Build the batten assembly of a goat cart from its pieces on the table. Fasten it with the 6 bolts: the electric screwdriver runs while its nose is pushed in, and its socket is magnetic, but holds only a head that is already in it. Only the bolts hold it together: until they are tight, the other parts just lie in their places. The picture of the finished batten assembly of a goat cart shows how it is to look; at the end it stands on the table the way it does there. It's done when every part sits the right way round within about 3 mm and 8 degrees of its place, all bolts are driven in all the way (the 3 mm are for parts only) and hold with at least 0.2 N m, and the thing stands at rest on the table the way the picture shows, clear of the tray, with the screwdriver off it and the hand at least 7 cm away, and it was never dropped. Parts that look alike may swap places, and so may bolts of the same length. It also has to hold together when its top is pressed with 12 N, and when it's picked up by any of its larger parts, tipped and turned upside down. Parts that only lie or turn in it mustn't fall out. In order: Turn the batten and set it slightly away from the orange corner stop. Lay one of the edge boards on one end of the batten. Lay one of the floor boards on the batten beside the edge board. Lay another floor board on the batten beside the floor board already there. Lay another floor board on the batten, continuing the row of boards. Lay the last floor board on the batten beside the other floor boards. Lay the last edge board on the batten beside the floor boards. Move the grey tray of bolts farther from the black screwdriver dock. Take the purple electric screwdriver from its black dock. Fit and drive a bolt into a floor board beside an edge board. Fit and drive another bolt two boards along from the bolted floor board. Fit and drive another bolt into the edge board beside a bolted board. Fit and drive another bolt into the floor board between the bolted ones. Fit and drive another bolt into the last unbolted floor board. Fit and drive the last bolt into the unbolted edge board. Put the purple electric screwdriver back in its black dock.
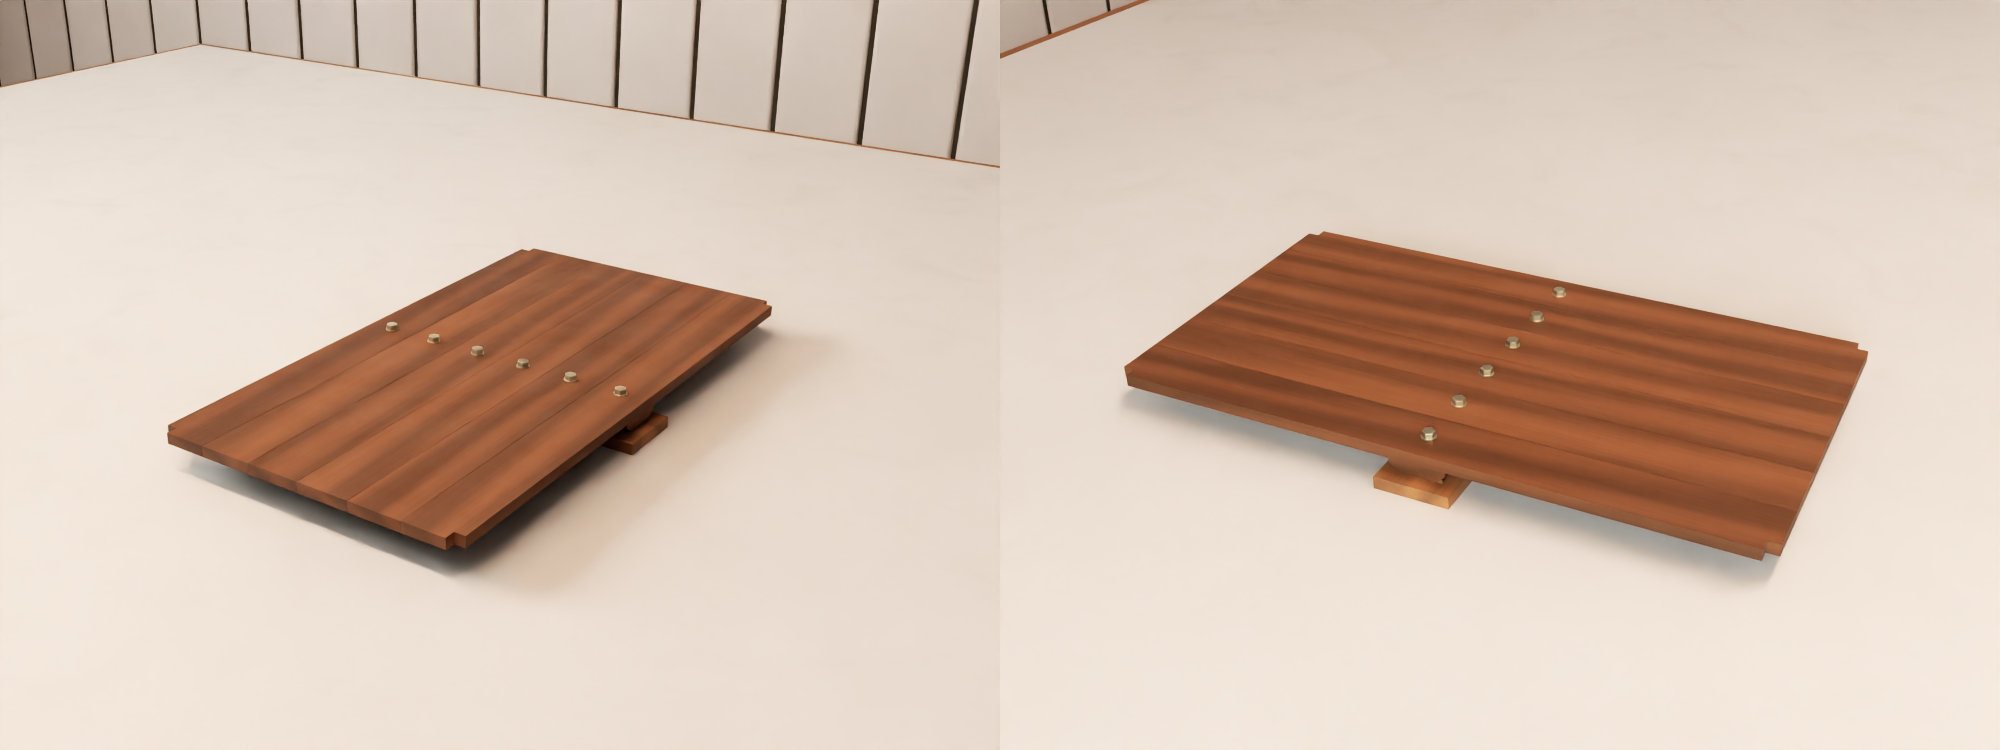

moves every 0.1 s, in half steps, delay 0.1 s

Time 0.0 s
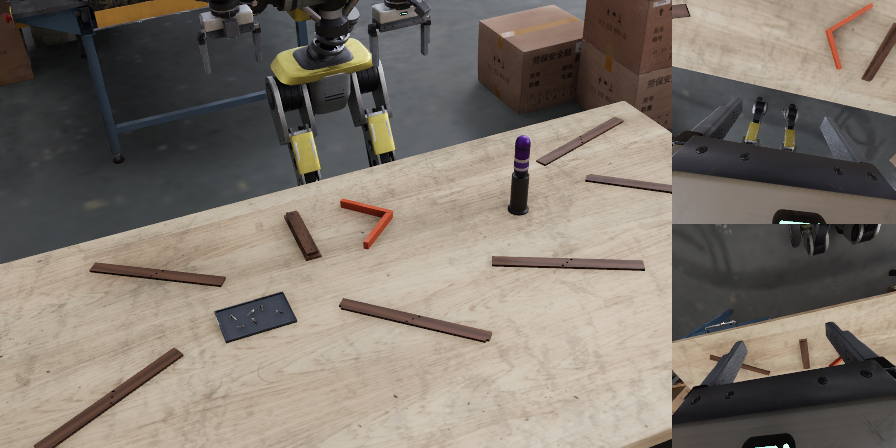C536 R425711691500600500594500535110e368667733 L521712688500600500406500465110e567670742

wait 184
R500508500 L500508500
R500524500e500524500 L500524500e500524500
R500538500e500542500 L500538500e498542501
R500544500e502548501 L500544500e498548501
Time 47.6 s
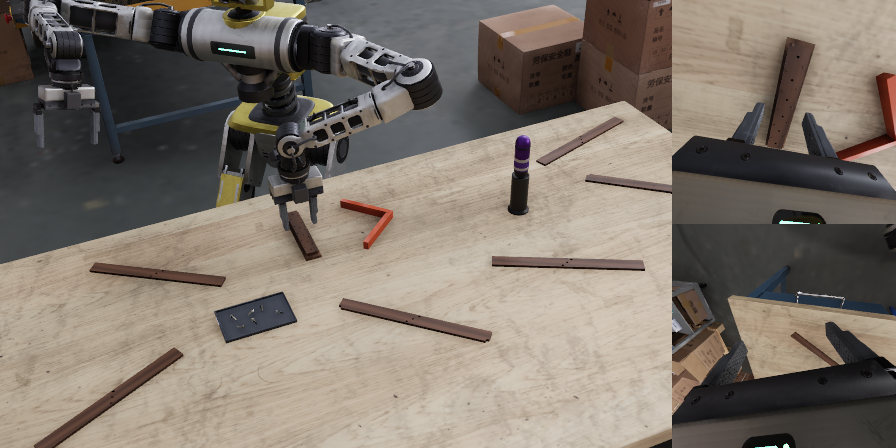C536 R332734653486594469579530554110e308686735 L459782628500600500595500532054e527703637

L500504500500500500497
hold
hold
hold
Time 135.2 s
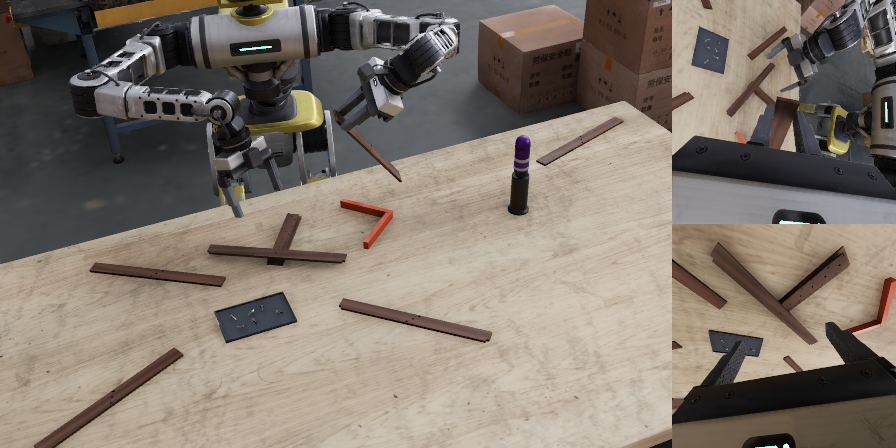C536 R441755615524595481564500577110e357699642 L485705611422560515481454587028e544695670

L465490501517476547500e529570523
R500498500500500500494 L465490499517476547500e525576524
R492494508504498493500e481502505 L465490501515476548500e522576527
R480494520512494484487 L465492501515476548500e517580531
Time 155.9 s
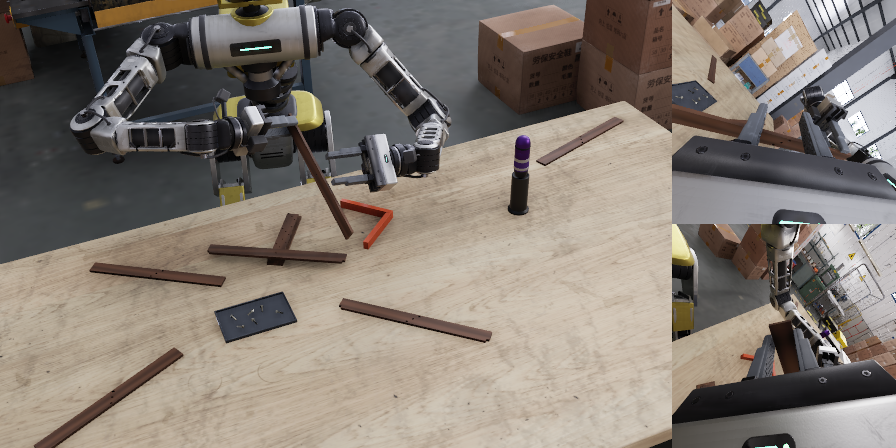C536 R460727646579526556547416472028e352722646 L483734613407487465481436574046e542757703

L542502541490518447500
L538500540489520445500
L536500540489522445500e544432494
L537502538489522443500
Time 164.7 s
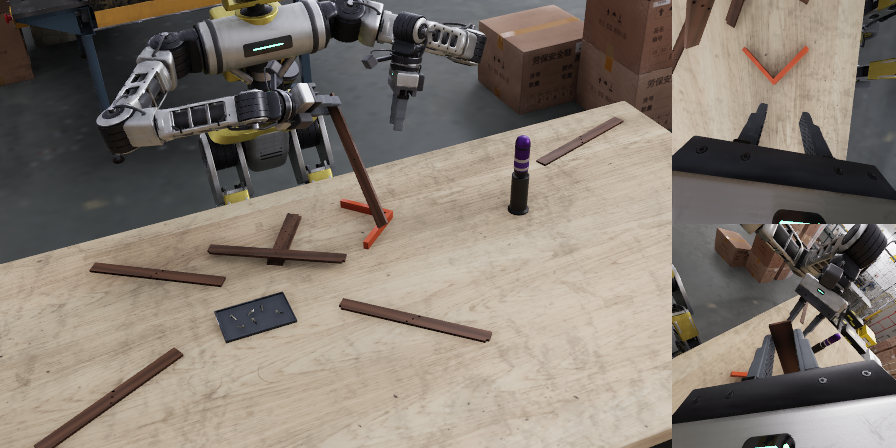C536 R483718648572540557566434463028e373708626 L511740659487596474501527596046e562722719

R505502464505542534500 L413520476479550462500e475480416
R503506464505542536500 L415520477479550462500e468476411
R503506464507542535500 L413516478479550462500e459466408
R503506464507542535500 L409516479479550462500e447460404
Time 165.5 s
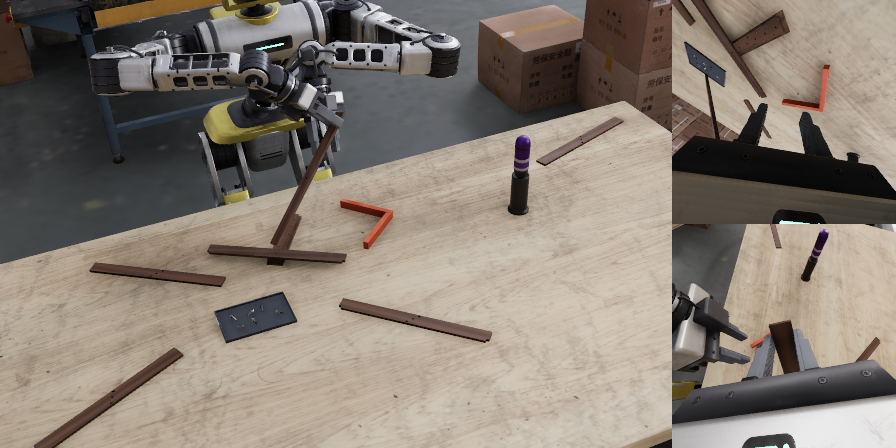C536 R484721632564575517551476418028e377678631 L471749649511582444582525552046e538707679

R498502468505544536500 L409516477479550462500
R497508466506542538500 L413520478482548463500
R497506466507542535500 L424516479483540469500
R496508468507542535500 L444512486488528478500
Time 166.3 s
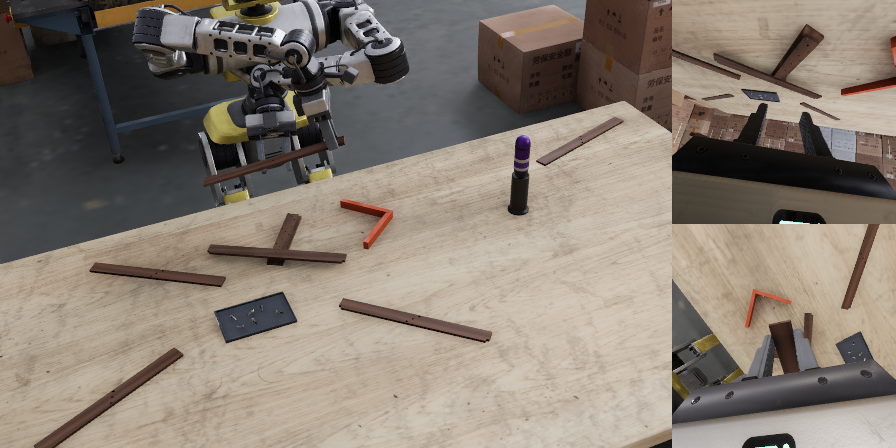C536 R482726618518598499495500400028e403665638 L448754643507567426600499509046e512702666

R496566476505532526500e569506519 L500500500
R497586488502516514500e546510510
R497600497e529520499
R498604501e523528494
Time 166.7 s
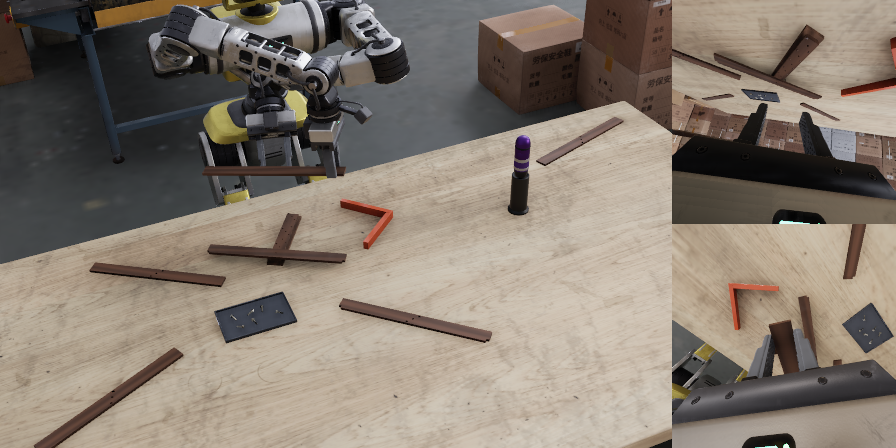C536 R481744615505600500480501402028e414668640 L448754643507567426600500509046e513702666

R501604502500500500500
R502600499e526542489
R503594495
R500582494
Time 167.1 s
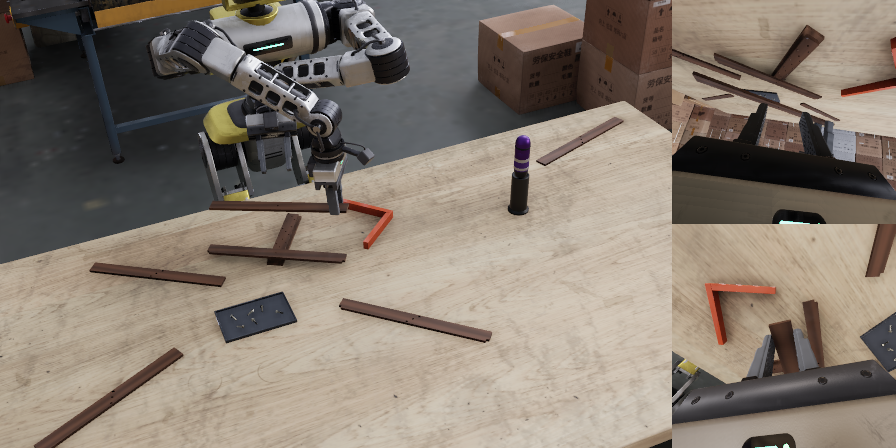C536 R481766615505600500480501402028e419677638 L448754643507567426600500509046e513702666

R498572494e516540491
R497556488
R496540486
R496522485e493528488
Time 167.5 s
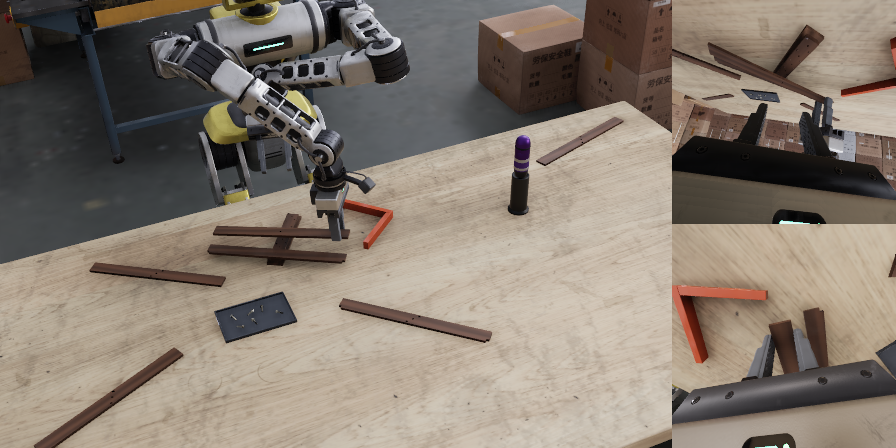C536 R481779612505600500480501402028e422686636 L448754643507567426600500509046e513702666

R496510485
R497504488
R498502492
R498502494
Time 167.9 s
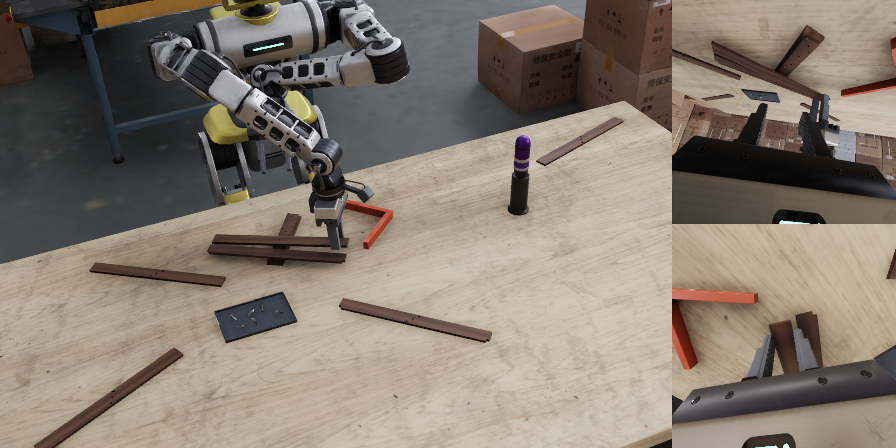C536 R480781610505600500480501402028e421689634 L448754643507567426600500509046e513702666

R499502496e495510495
hold
hold
hold
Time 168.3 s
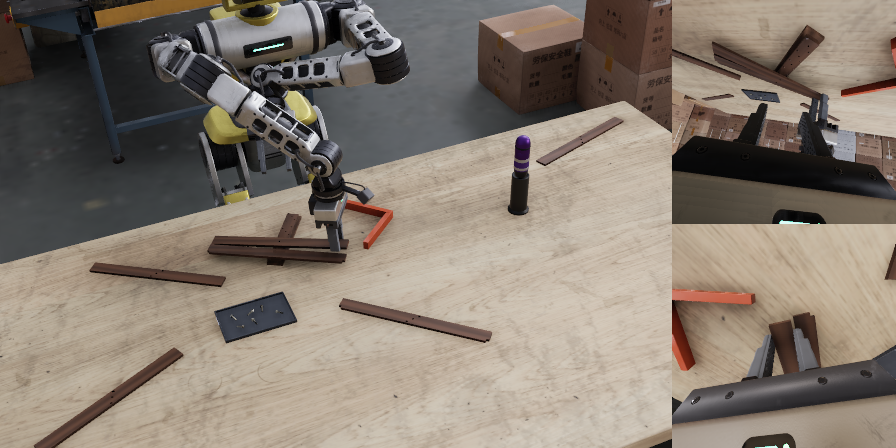C536 R480781609505600500480501402028e420690634 L448754643507567426600500509046e513702666

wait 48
R499500498
hold
R499502498
R499504498
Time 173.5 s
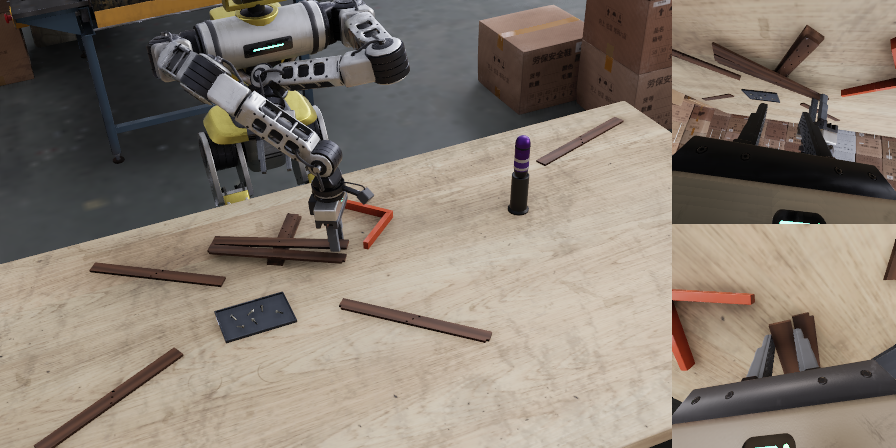C536 R480781609505600500480501402028e420690634 L448754643507567426600500509046e513702666

R499504496
R499504496
R499504498
hold
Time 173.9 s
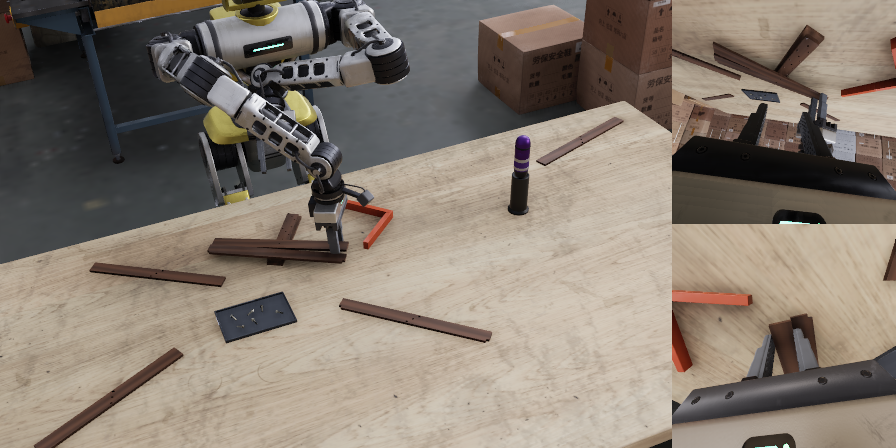C536 R480782608505600500480501402028e420691634 L448754643507567426600500509046e513702666

R502502499
R502502501
hold
R499500502
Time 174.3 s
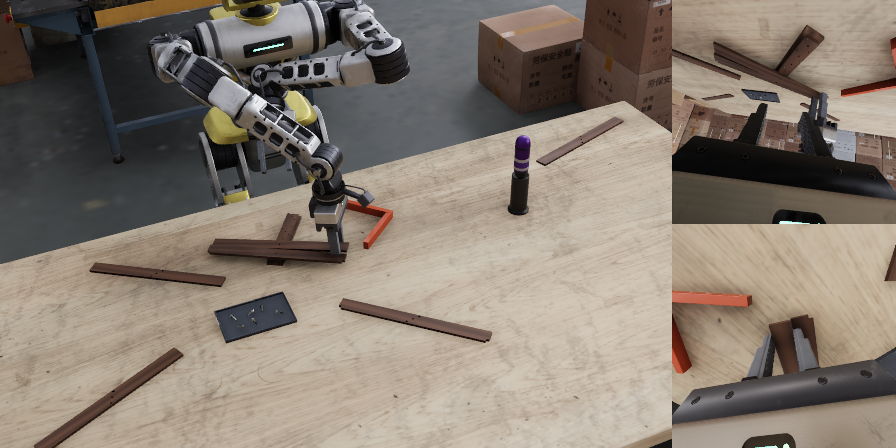C536 R480783608505600500480501402028e420691634 L448754643507567426600500509046e513702666

hold
R498502499
hold
R499502498
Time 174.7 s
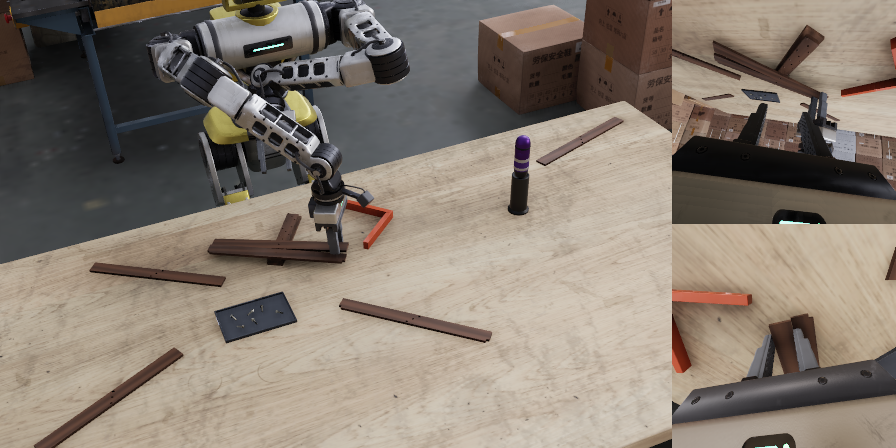C536 R480783608505600500480501402028e420691633 L448754643507567426600500509046e513702666

hold
R502500499
hold
R502502501
R501502502
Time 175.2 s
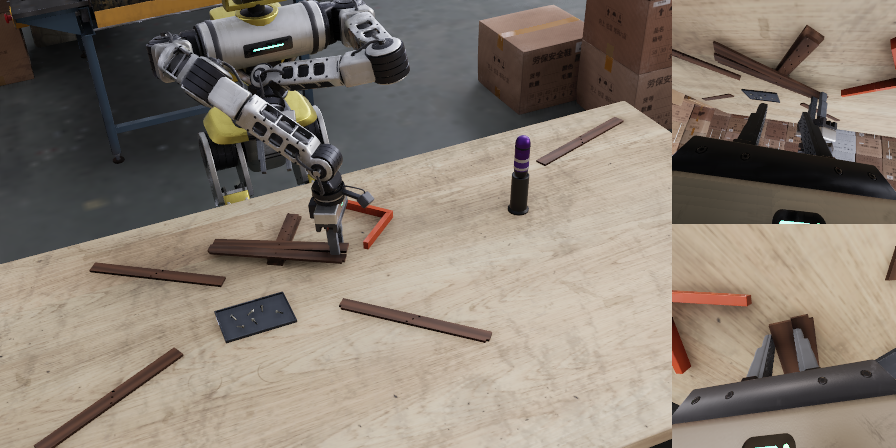C536 R480783608505600500480501402028e420692634 L448754643507567426600500509046e513702666

hold
hold
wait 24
R500500500499500498514
R500500500499500498510
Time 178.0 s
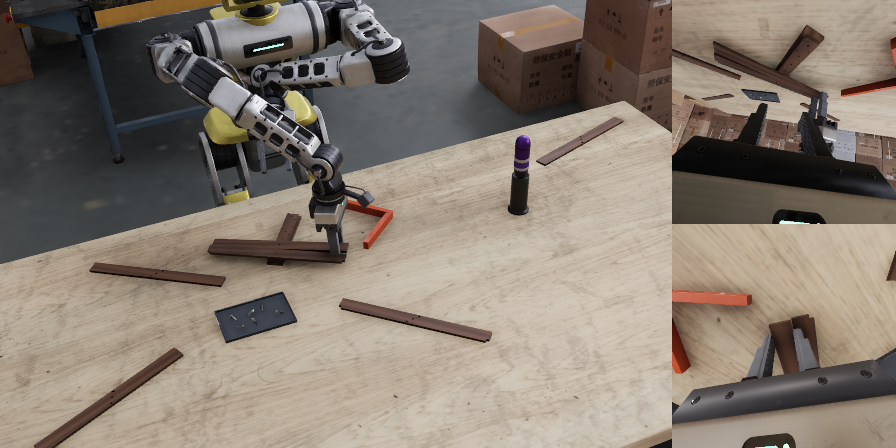C536 R480783609505600500480501402029e420692634 L448754643507567426600500509046e513702666

hold
hold
hold
hold
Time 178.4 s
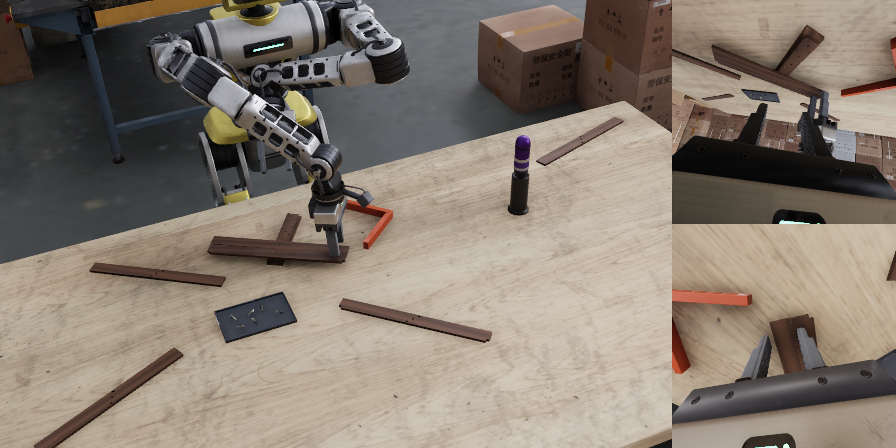C536 R480783609505600500480501402038e420691633 L448754643507567426600500509046e513702666

hold
hold
hold
hold
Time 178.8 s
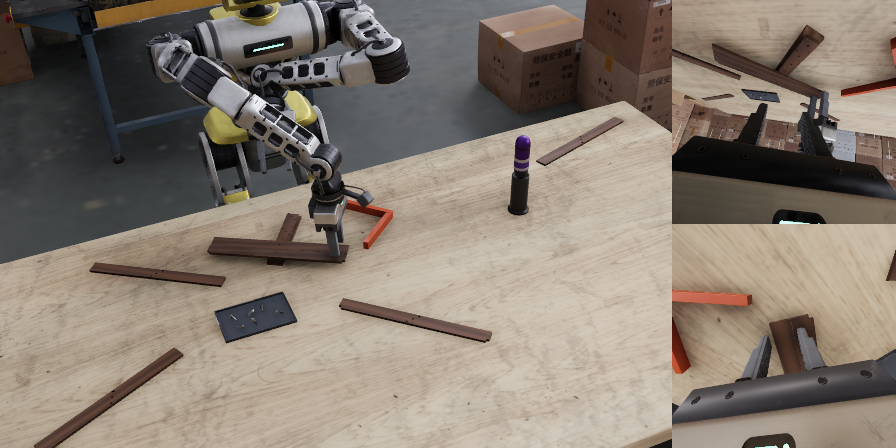C536 R480783608506600500480501402038e420691633 L448754643507567426600500509046e513702666

hold
hold
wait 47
R500496500 L504500499
R500480500 L519502501501494502500
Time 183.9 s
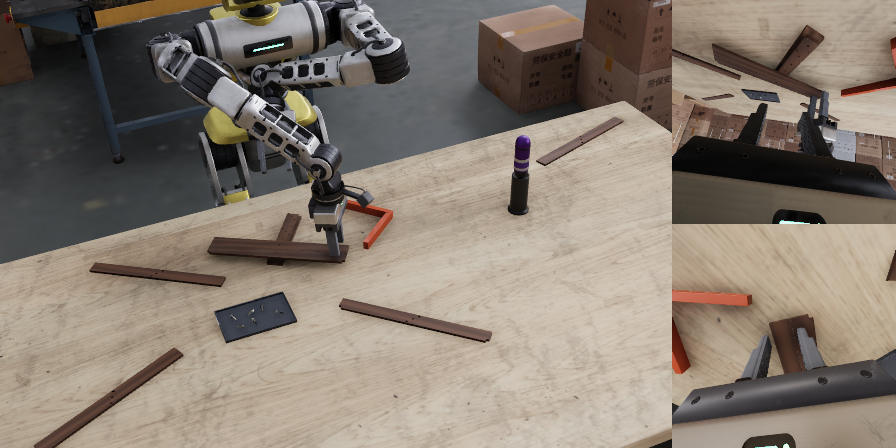C536 R480783608506600500480501402038e420691633 L449754643507567426600500509046e513702666

R498462501500498500500 L540504502502488506500
R486446502502484499500 L568508500503482510500
R474440503502468499504 L592510502503476512500
R462452504503452497500e450466491 L604510503506474513500
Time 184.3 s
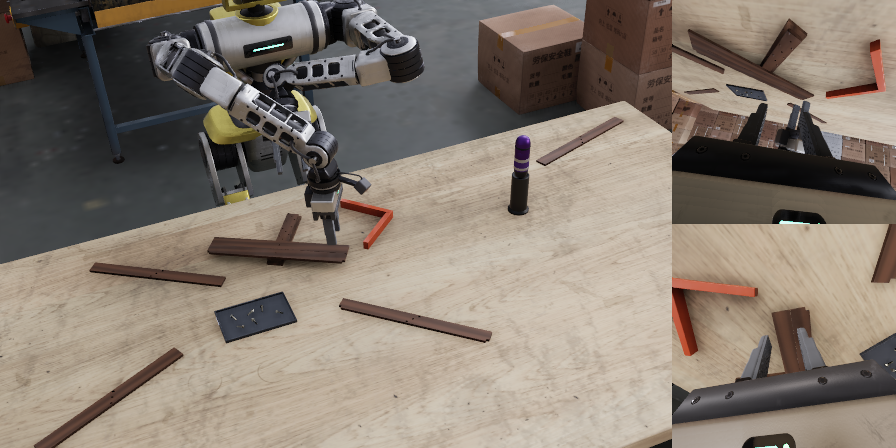C536 R477772609506600501493501400041e414684633 L463755643512569429597506523046e526703672

R454466506505442497500 L609510504506472513500
R450474505505438497500e432500479 L611508504506470513500
R448476506503438497500 L611508504507470512500
R448476506501438496500 L609508504507472512500
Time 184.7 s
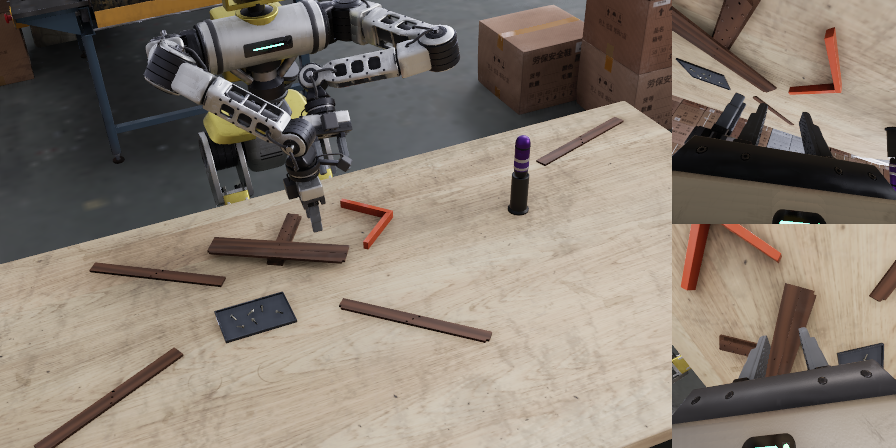C536 R466765610507600507538504408042e400682629 L487757644520574436589514544046e547704688

R450474507500438494500 L607510505506472513500
R452476505502438493503 L607512505506470513500
R453480504500438492500 L605514505506470513500
R453480504499438490497 L603510508506472513500
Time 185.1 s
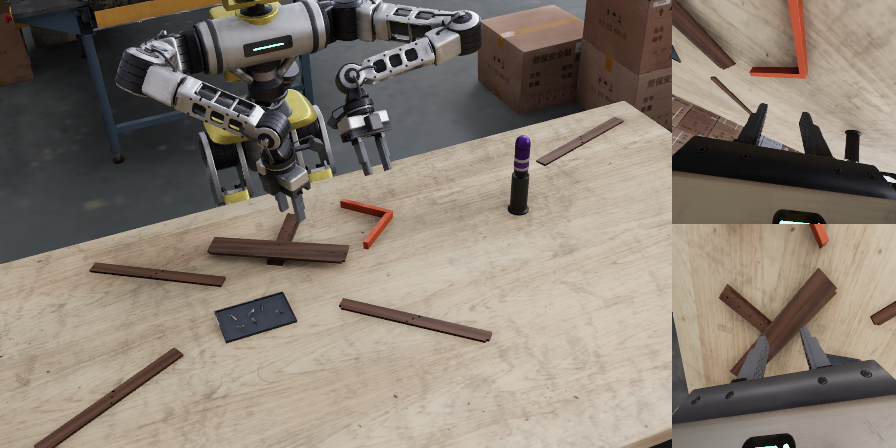C536 R455760611509599510576499435045e386682628 L511760645525579444575520563046e560705708

R452478505499438490500e443500505 L604506511506470513500e529494585
R453478504497438490500 L606506515506470513500
R454478506497438488500 L605510520506470513500
R454478506497440488500 L604512526506468513500
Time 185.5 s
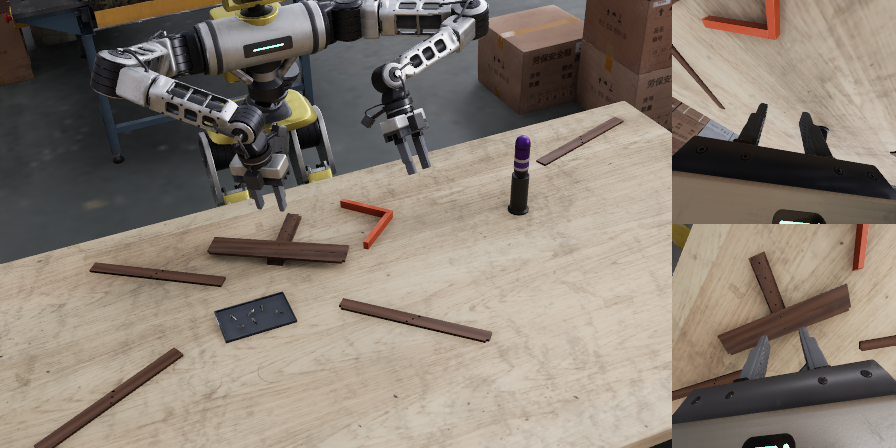C536 R445755612512598513597491478042e373683630 L534762648528584454557524579046e566705727

R453480504495440489500e447504512 L601514531506468515500
R455478504493440488500 L601512535506468515500
R455478504491440488505 L599510536506468515500
R455480502490440486500 L598510540508466514500
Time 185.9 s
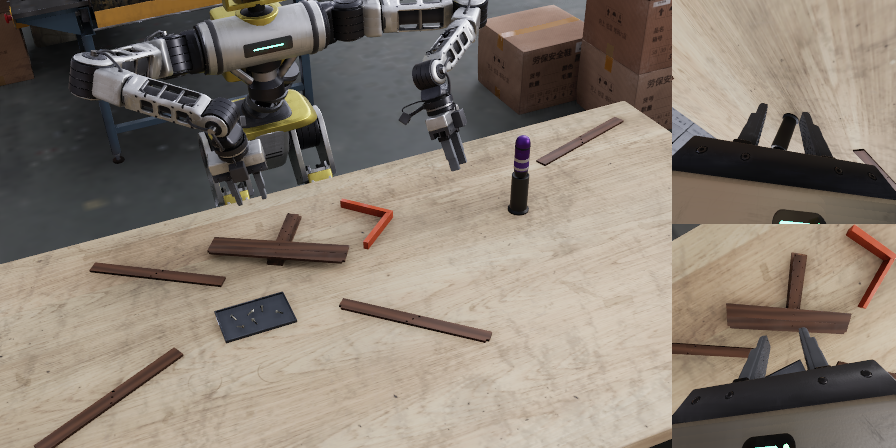C536 R435750613515598513595482524047e360684633 L557764655528590465532525591046e566706741

R455480502490440486497 L597512545508466514500
R457480501489440489500e454506521 L592512548506466515500
R459478501489440489500 L587512553506466515500
R457476501487440489500 L586512560506468515500
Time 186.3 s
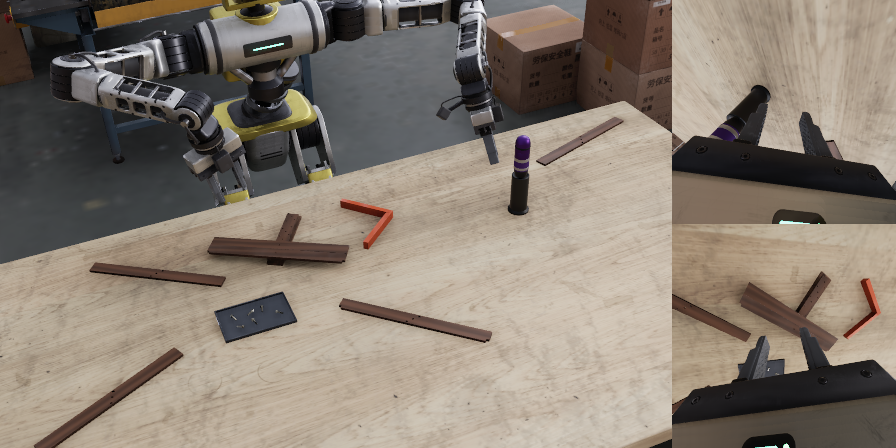C536 R425745614519597513572477565044e349687638 L577767666524594477504522597046e565706750

R455478504484440488500 L584510565506468515500
R455478504484440488500 L580510566508466514500
R453480502483440490505e460510529 L578512566508466514500
R455480502483440490500 L578510568506466515500
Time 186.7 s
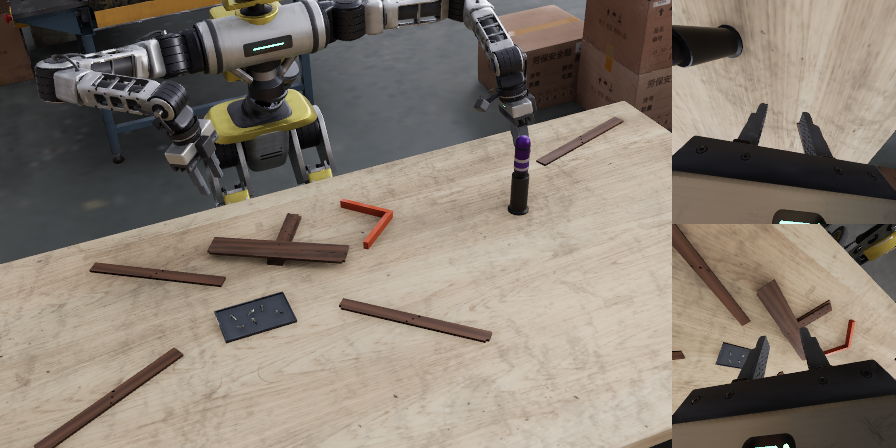C536 R415740614523597510533483593045e339690644 L596769680517598488477516596046e564706755

R457480503481442491500 L579508570506468515500
R457480503481444491497 L580508568508468514500
R459482503483448490500 L580510566508466514500
R471486501488460493500 L575514563506468515500
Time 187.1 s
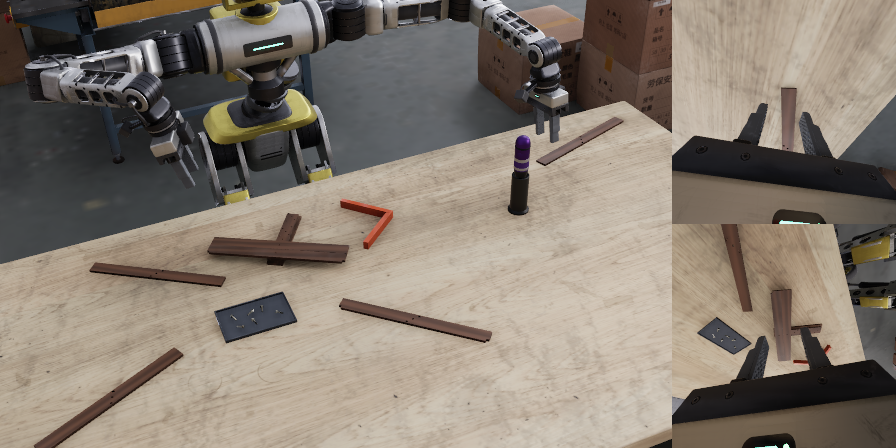C536 R405736615527596506491496599046e332694651 L613771695507600496452507588046e565707753

R482492501493474496500 L567524557506472513500e509500456
R492496500496488499500 L550540540504480507500
L529548523503488503500
L512548513
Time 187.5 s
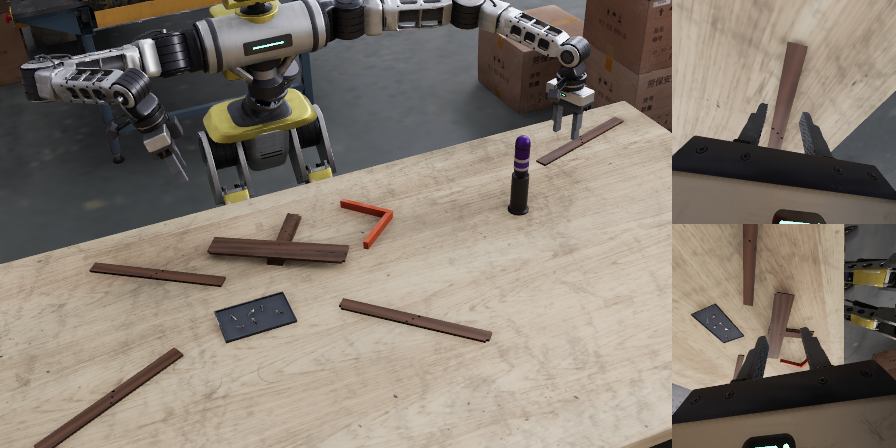C536 R403735615528596506479500598046e330694653 L624779704499600499439500579046e566708744

L503536503
L500518500
hold
hold
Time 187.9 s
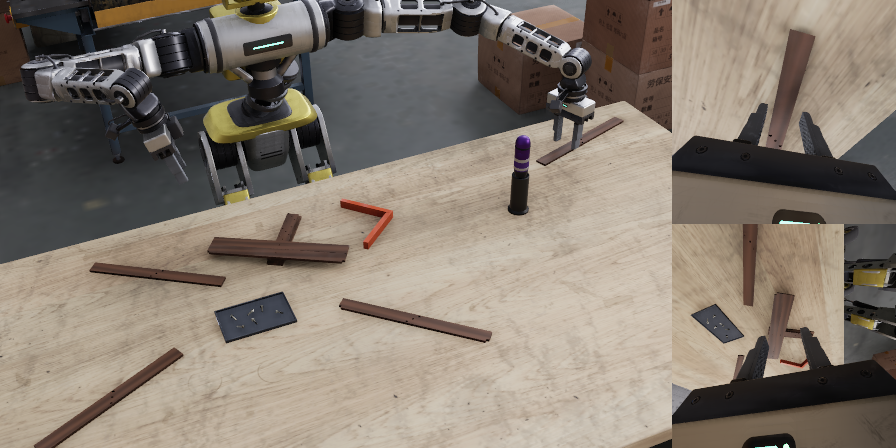C536 R403735615527596506479500598046e330694653 L625784705500600500438500579046e566710742

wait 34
L500502500
L500510500
L500516500
L500514500
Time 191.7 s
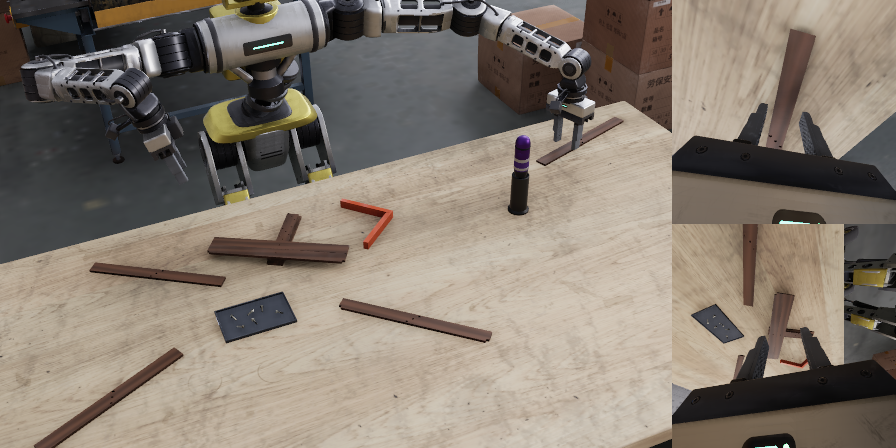C536 R403735615527596506479500598046e330694653 L625786705500600500438500579046e566711741

L500510500
L499508498
L500508500
hold
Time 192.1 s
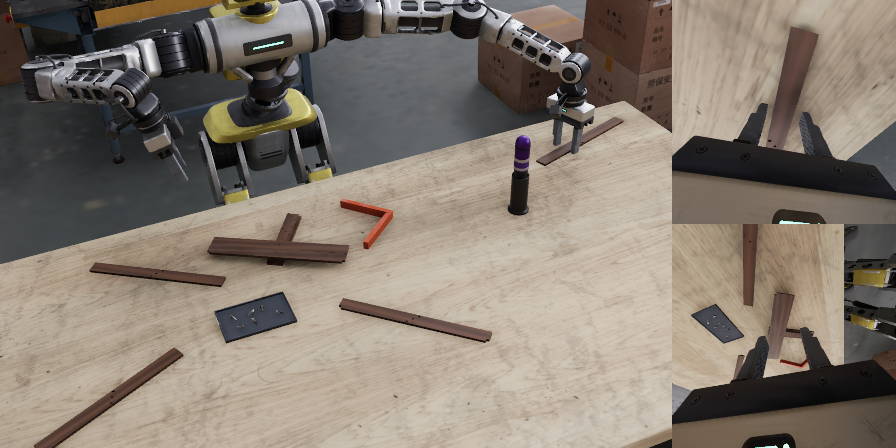C536 R403735615527596506479500598046e330694653 L625788704500600500438500579046e566711741

L500502500
L500500500500500500469
hold
hold
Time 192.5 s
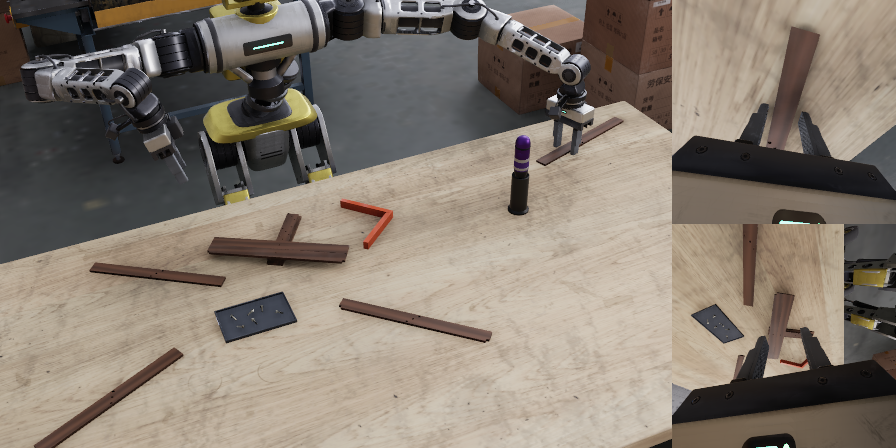C536 R403735615527596506479500598046e330694653 L625788704500600500438500579028e566712741

hold
L500498500
L500486500
L500470500
L500450500
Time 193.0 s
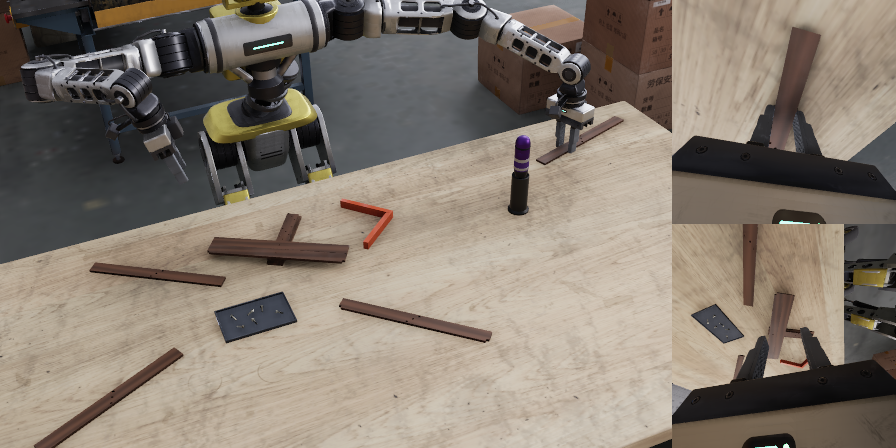C536 R403735615527596506479500598046e330694653 L625786705500600500438500579027e566710742

L498440499
L498450501
L500468500
L500484500
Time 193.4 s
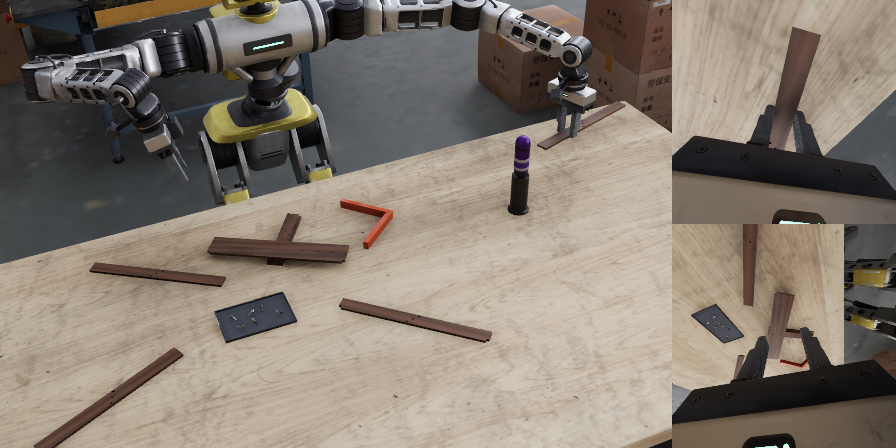C536 R403735615527596506479500598046e330694653 L624775705500600500438500579027e566707745

hold
L500500500
hold
hold
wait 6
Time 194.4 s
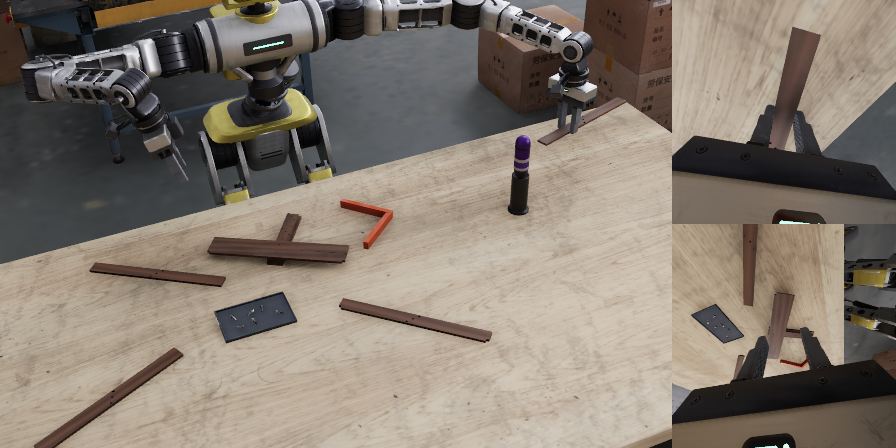C536 R403735615527596506479500598046e330694653 L624774705500600500438500579027e566707745

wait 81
L490496494
L478488487
L458480474501498502500
L436474463500498506500
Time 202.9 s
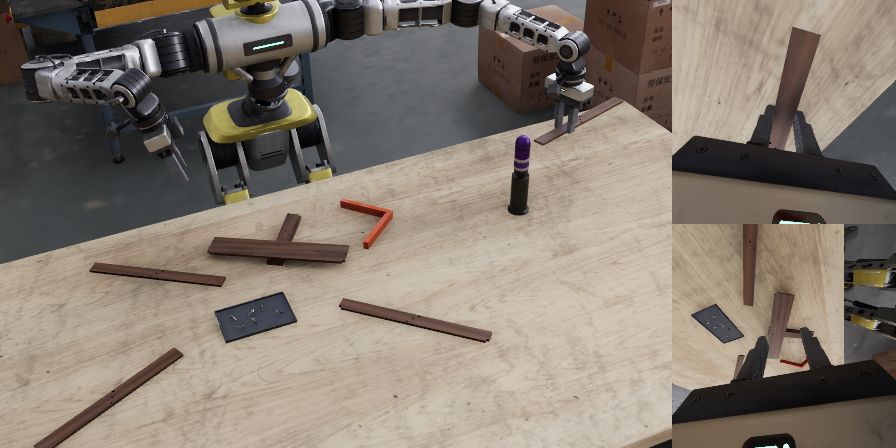C536 R403735615527596506479500598046e330694653 L619772702499600500438500578027e566706748

L424468456498498507500
R499500498 L419464453498498507500
L417464452500498508500
L416464450500498508500
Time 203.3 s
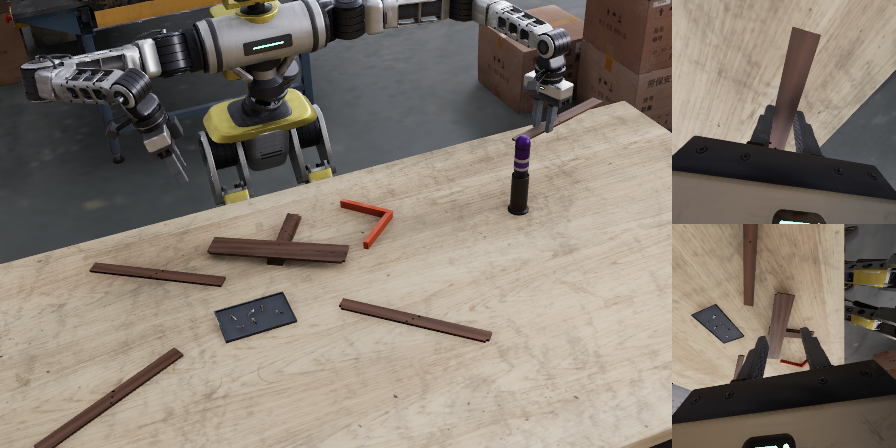C536 R403735615527596506479500598046e330694653 L602764692495600499437498577027e565705752

L414466450498498509500
L412466451498498509500
R501500502 L412464451498496509500
L412464451498496509500
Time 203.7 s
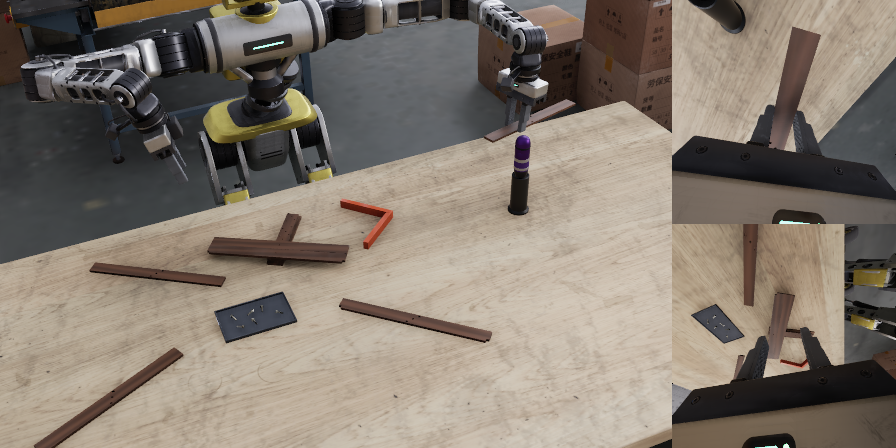C536 R403735615527596506479500598046e330694653 L582756681489599497435495576027e565705751

R498500501 L414462450497496513500
L414462449496496518500e504488470
L413464447496494522500
R500500500 L409468448494490524500
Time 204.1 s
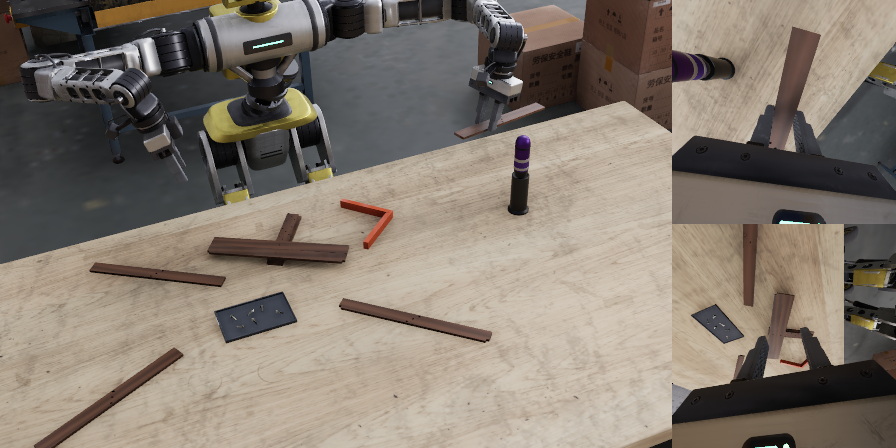C536 R403735615527596506479500598046e330693653 L563748670477597494433489574027e566703744

L407470448493488529500
L405466447491488536500
L407466448490486540500e500496475
Re502508499 L410468451491484544500
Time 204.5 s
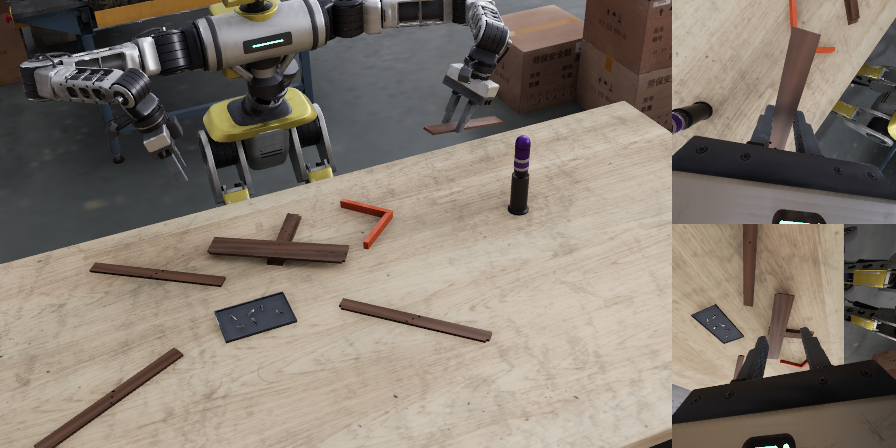C536 R403734615527596506479500598046e330693653 L542741658455588486431475568027e566703738

L415470454490484546500e499506490
Re502506499 L422474457488484549500
L429476459486482549500e500506500
Re501506498 L435482459489482551500
